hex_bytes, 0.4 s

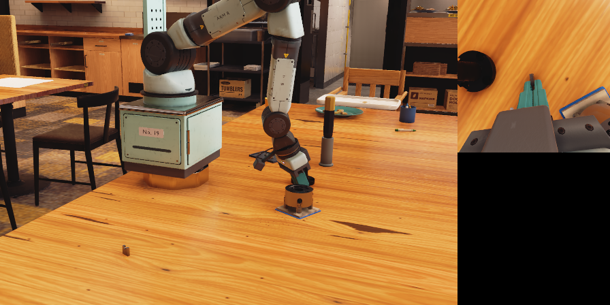R 214 481 1352, 40 91 15, 36 0 -93, 5. Camera 498, 0 27 96, 100 -1 0

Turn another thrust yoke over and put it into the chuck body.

8118007DD800800800FEC
